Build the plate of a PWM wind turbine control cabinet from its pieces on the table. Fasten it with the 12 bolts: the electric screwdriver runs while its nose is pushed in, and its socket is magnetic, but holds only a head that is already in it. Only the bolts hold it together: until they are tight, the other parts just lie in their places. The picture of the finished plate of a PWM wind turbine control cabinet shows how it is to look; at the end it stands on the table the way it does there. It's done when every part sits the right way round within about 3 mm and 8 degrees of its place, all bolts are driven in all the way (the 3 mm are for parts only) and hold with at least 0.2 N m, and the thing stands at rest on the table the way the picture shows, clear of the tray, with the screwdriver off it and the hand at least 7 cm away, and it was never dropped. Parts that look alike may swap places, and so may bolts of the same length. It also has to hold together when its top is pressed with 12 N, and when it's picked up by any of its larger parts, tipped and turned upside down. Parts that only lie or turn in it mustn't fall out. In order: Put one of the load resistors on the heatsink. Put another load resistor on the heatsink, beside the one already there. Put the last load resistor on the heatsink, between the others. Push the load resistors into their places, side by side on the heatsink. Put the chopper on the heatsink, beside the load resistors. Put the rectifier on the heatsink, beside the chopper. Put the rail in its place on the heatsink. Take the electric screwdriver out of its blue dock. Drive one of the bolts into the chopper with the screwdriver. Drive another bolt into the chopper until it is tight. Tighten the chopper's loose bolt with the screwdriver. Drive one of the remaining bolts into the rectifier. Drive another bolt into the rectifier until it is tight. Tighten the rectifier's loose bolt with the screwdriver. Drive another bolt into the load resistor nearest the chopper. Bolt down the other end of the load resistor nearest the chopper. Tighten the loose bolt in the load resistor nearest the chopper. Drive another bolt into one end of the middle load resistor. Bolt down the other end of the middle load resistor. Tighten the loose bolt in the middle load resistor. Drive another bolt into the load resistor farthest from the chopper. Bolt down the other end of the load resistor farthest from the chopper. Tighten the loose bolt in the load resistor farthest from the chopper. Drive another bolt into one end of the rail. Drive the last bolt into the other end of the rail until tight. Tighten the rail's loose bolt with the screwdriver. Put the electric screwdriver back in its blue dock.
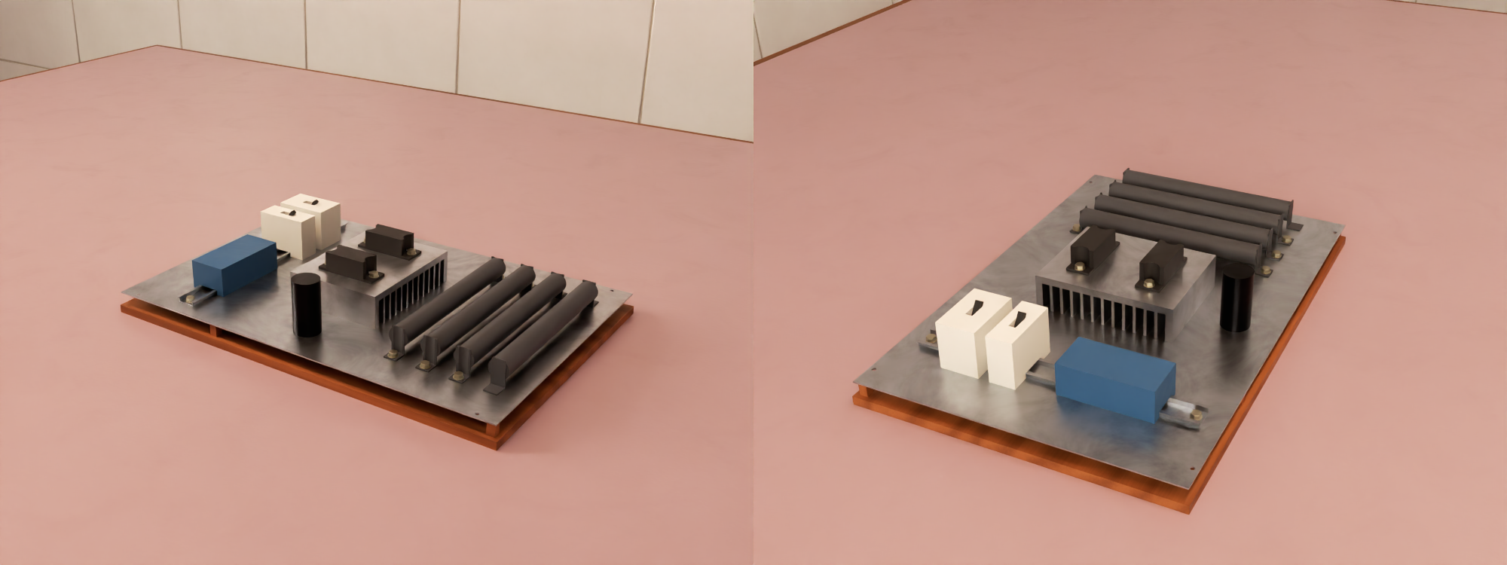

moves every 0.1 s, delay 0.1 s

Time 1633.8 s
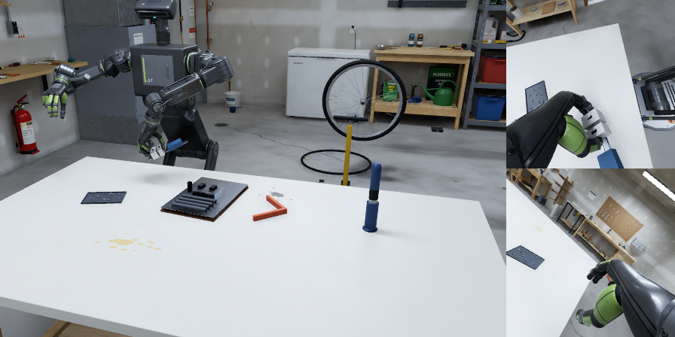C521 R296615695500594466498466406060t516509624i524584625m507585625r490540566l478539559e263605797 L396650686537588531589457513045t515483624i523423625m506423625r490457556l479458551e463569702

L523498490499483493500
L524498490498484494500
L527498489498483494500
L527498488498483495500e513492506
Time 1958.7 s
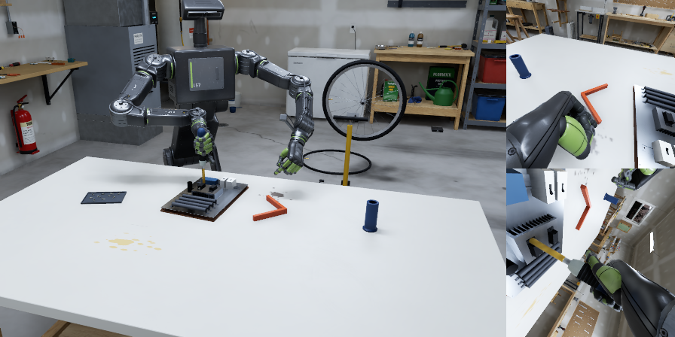C521 R442634628456530415590511457000t564597577i521532576m505529564r489529566l473538570e367607676 L519656640437577491474489596000t521456580i517453624m506456574r490460566l478462560e546594741

R500492502e501494497
R499491502
R499488501
R500484500
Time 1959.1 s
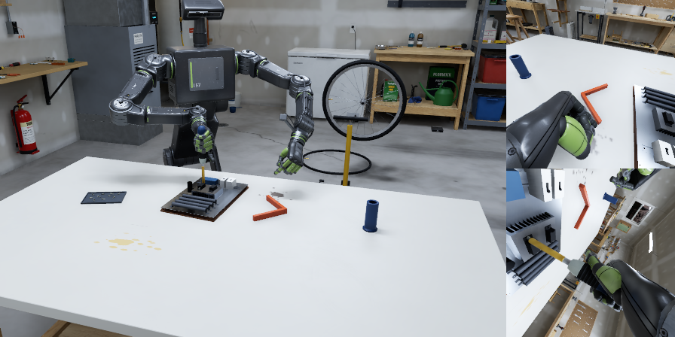C521 R442632629456529415590511457000t564597577i521532576m505529564r489529566l473538570e368606676 L519655641437577491474490596000t521456580i517453624m506456574r490460566l478462560e547594742

R501488500
R500495501
hold
hold
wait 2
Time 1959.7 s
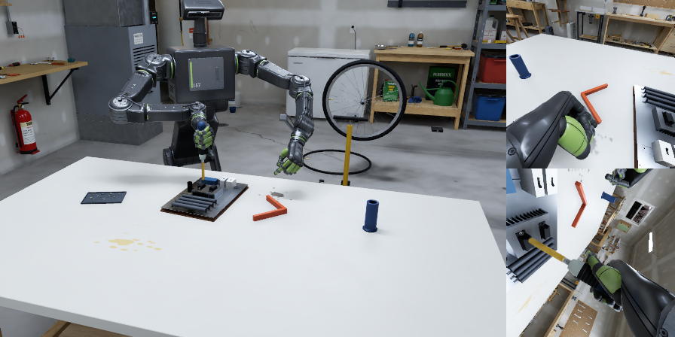C521 R442628629456529415590511457000t564597577i521532576m505529564r489529566l473538570e368604675 L519656640437577491474490596000t521456580i517453624m506456574r490460566l478462560e546594742

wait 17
R499496500
R498489497
R496486492
R493492485
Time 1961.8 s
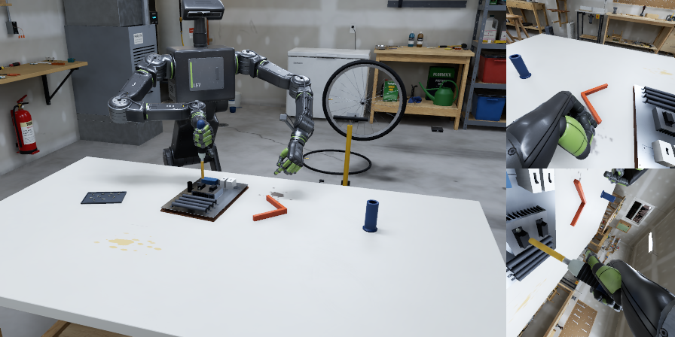C521 R441626627456529415590511457000t564597577i521532576m505529564r489529566l473538570e367603675 L519656640437577491474490596000t521456580i517453624m506456574r490460566l478462560e547594742

R492499482
R493504486
R496507491
R498507496
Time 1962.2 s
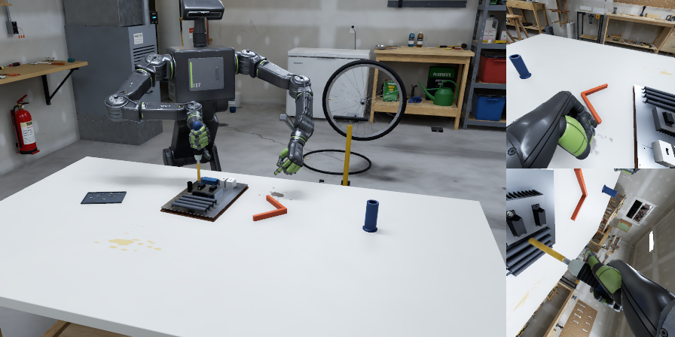C521 R439626620455529415589511457000t564597577i521532576m505529564r489529566l473538570e364602675 L519656640437577491474490596000t521456580i517453624m506456574r490460566l478462560e547594742

R499505499
R500502501
hold
hold
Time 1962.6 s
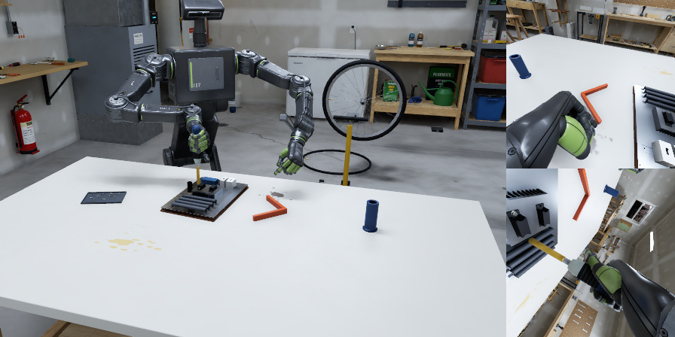C521 R438629619456529415590511457000t564597577i521532576m505529564r489529566l473538570e364603675 L519656640437577491474490596000t521456580i517453624m506456574r490460566l478462560e547594742

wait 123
R500501501
R500504502499500499500
R500505502
R500505502
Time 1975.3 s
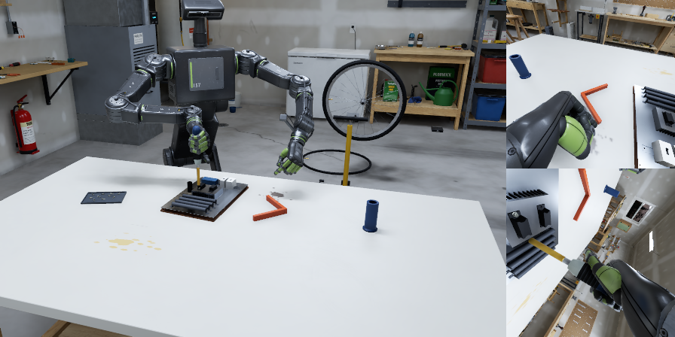C521 R439630619456528415590510457000t564597577i521532576m505529564r489529566l473538570e364603676 L519656640437577491474490596000t521456580i517453624m506456574r490460566l478462560e547594742

R500504501
R500502502
R500500502
hold
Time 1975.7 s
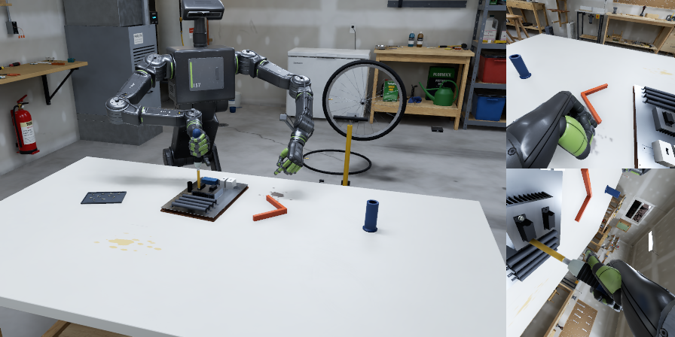C521 R439632620456528415590510457000t564597577i521532576m505529564r489529566l473538570e364605676 L519656640437577491474490596000t521456580i517453624m506456574r490460566l478462560e547594742

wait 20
R499498501
R499499501
hold
R500500501
R499500501
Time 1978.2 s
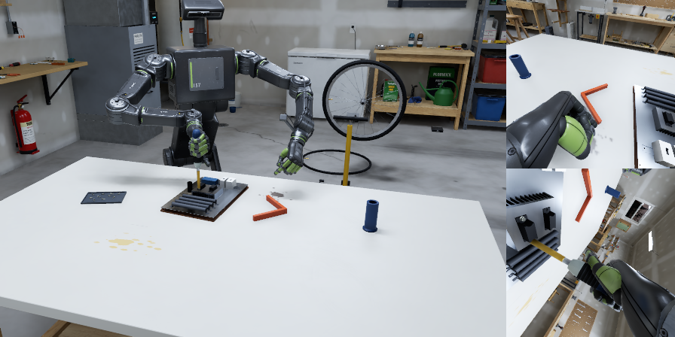C521 R438633620456528415590510457000t564597577i521532576m505529564r489529566l473538570e364605676 L519656640437577491474490596000t521456580i517453624m506456574r490460566l478462560e547594742

hold
hold
R501499501
hold
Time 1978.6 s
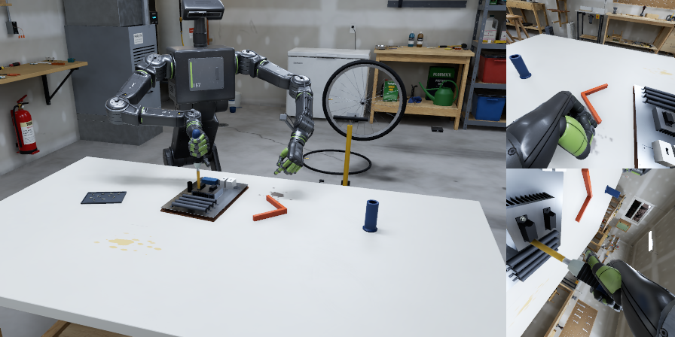C521 R438633620456528415590510457000t564597577i521532576m505529564r489529566l473538570e364605676 L519656640437577491474490596000t521456580i517453624m506456574r490460566l478462560e546594742

R501499502
R500499502
R499499502
hold
